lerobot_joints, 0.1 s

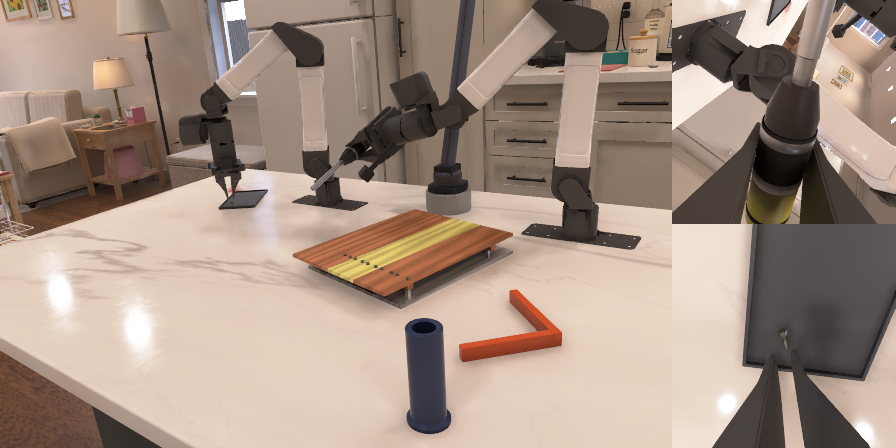R joints -53 -3 128 55 90 -105, 179 -529 33, 1 0 -100, -78 62 -1, 11. L joints 73 -4 138 -26 59 -77, 145 -143 159, -24 -93 -26, 30 -33 89, 31. Camera 1110 585 411, -73 -60 -32, -61 79 -10
{"right_j1.pos": -53.5, "right_j2.pos": -2.8, "right_j3.pos": 127.7, "right_j4.pos": 54.9, "right_j5.pos": 89.5, "right_j6.pos": -105.1, "right_grip.pos": 15, "left_j1.pos": 72.8, "left_j2.pos": -3.8, "left_j3.pos": 137.7, "left_j4.pos": -26.3, "left_j5.pos": 59.4, "left_j6.pos": -77.1, "left_grip.pos": 42}

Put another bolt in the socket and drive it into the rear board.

{"right_j1.pos": -53.5, "right_j2.pos": -2.6, "right_j3.pos": 128.0, "right_j4.pos": 54.7, "right_j5.pos": 89.6, "right_j6.pos": -105.3, "right_grip.pos": 15, "left_j1.pos": 72.8, "left_j2.pos": -3.8, "left_j3.pos": 137.7, "left_j4.pos": -26.3, "left_j5.pos": 59.4, "left_j6.pos": -77.1, "left_grip.pos": 35}
